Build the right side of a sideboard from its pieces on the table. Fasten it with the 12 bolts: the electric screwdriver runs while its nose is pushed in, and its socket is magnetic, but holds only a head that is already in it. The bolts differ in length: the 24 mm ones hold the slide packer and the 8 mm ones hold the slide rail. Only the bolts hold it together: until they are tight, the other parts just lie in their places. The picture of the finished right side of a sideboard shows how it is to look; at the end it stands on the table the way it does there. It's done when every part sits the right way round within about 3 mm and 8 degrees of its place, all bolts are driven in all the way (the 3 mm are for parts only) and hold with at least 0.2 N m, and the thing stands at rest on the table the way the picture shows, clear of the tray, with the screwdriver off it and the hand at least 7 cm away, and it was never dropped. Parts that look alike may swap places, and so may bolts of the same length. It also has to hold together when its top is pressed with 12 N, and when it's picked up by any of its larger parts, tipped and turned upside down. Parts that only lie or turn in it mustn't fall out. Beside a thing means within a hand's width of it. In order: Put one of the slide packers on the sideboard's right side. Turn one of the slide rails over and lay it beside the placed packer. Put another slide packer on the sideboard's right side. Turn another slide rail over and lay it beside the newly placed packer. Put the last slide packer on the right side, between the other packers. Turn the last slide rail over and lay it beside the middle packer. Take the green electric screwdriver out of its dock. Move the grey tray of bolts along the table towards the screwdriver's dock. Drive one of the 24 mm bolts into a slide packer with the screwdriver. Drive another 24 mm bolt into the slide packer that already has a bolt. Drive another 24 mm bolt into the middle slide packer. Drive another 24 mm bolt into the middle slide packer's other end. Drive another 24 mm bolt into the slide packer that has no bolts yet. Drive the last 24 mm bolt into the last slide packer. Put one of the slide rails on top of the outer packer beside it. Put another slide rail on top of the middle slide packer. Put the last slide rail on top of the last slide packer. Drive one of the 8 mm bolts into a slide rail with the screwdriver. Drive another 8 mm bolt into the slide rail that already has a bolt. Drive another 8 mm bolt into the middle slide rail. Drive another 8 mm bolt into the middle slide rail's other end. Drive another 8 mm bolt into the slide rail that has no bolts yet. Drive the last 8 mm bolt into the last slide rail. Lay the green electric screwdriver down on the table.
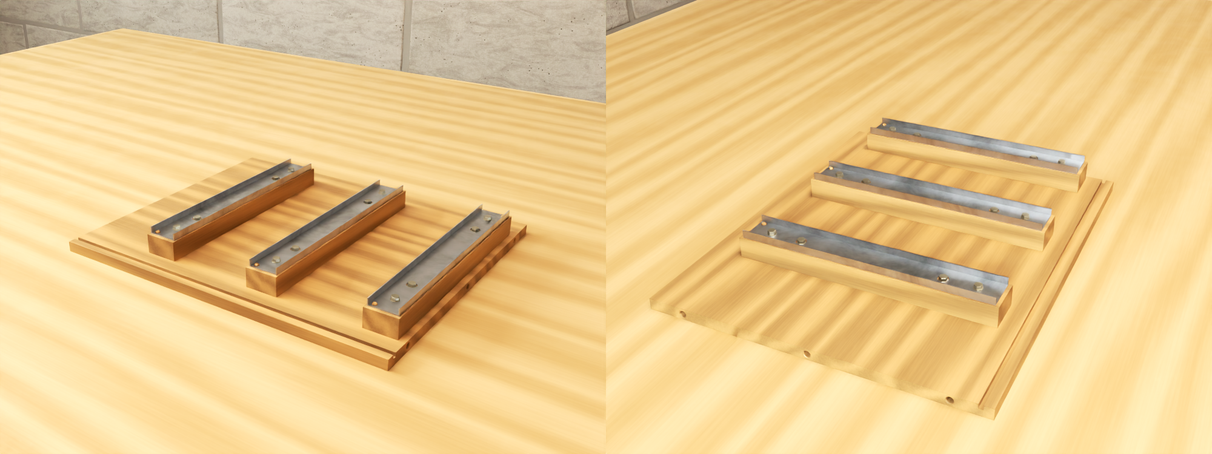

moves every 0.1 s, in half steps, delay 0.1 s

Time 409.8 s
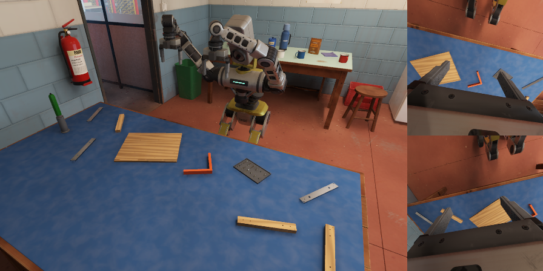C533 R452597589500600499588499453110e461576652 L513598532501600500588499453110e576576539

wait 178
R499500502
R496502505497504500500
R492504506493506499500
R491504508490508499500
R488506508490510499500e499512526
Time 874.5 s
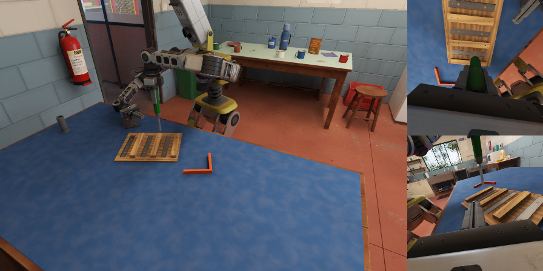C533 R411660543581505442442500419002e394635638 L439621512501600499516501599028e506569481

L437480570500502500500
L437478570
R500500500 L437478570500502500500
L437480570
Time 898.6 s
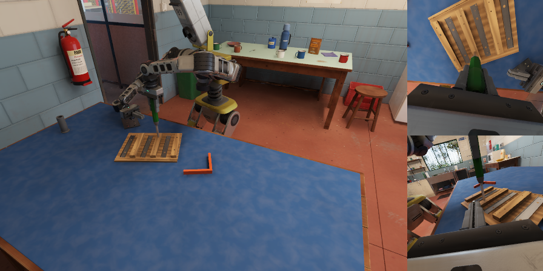C533 R411660543581505442442500419002e395638637 L435637517500600499418501558028e499568486

hold
L500512500
hold
L503512500
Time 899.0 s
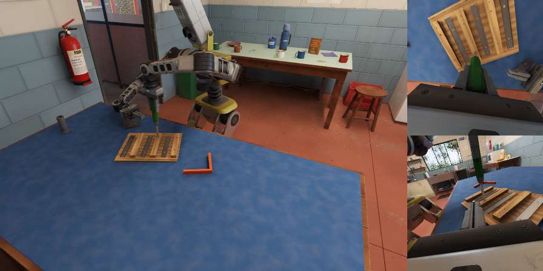C533 R411660543581505442442500419002e395638637 L435637517500600499418501558028e498568486

hold
L501512498
hold
hold
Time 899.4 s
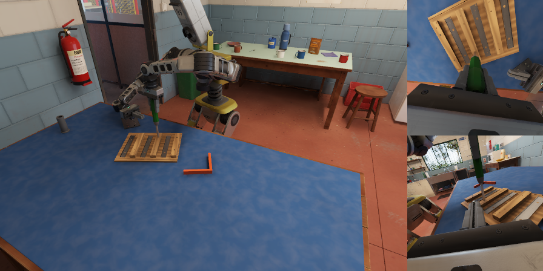C533 R411660543581505442442500419002e395638638 L435637517500600499418501558028e499568486

L500512500
hold
hold
L501512498
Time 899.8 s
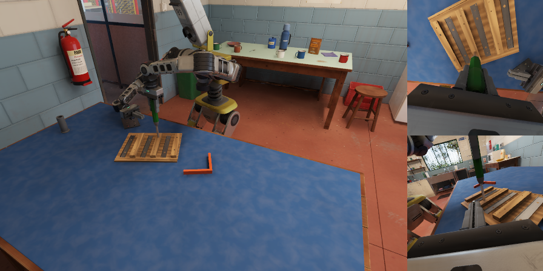C533 R411660543581505442442500419002e395638637 L435638517500600499418501558028e498568486

hold
hold
L500512500
hold
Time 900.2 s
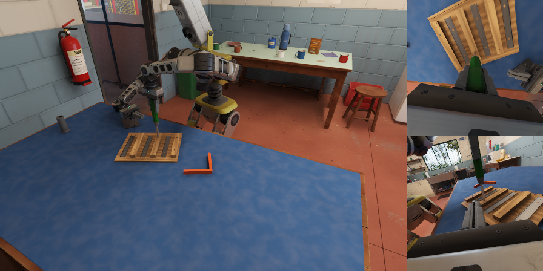C533 R411660543581505442442500419002e395638637 L435638517500600499418501558028e499568486

hold
hold
hold
hold
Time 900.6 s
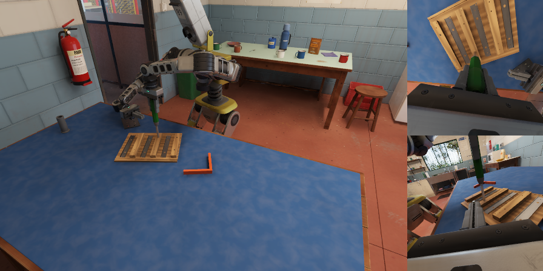C533 R411660543581505442442500419002e395638637 L435638517500600499418501558028e498568486

hold
hold
hold
hold
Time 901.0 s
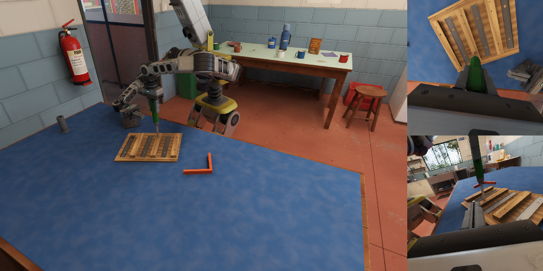C533 R411660543581505442442500419002e395638637 L435638517500600499418501557028e498568486

hold
hold
L500506500500498500500
L500496500500492500500
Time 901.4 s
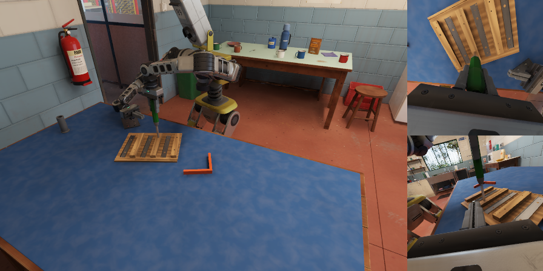C533 R411660543581505442442500419002e395638637 L435638517500600499418501558028e498568486

L500488500500492500500
L500486500
L500484500
hold
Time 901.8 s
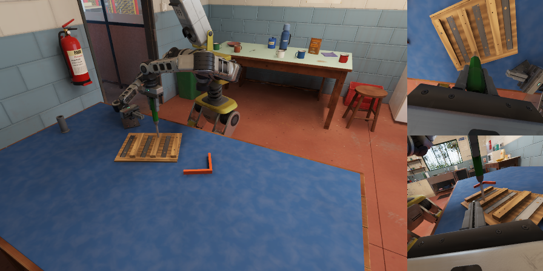C533 R411661542581505442442500419002e395638638 L435636517500600499416501554028e499567486

L500498500
hold
hold
hold
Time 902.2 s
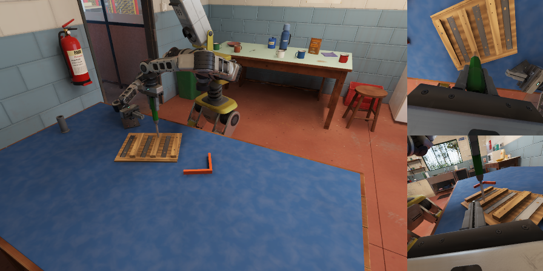C533 R411660542581505442442500419002e395638638 L435635517500600499416501554028e499567486

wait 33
L500494500
L500480500
L496462505
L482452521
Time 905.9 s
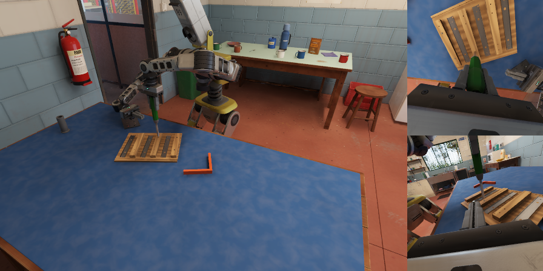C533 R411661542581505442442500419002e395638637 L435633517500600499416501554028e499565487

L463450540
L450454552500502500500e453480546
L444460557500504500500
L442464559
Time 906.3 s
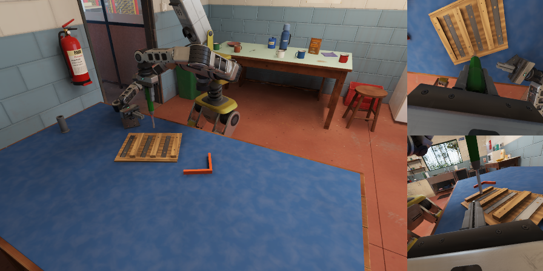C533 R411660542581505442442500419002e395637637 L427622526501600499417501555028e489561497

L444464560502502501500
L445464561500504503500
L450468555
L463484540500502500500
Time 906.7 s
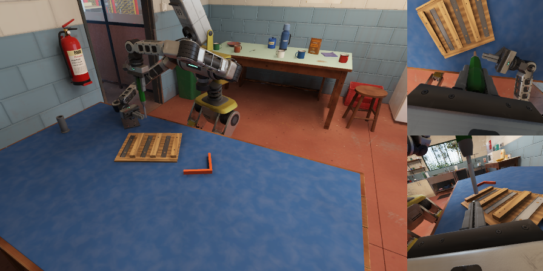C533 R411661542581505442442500419002e395637637 L416616537500600499418501557028e481561507

L479500522
hold
L499500502
hold
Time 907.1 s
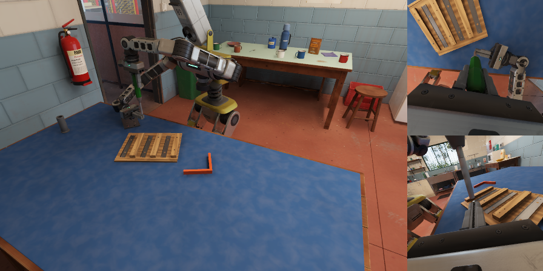C533 R411661542581505442442500419002e395637637 L410614543500600499418501558028e476562514

hold
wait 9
L500502500
L498508499
L498512499
